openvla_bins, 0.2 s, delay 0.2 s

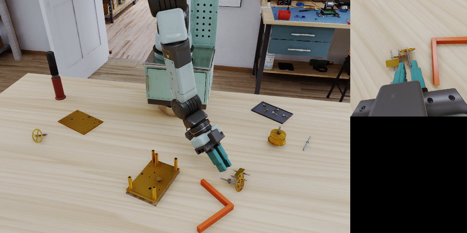R 153 153 943, 53 85 1, -66 42 -62, 15. Camera 719, 0 -83 -56

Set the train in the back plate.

128 131 130 128 128 128 41
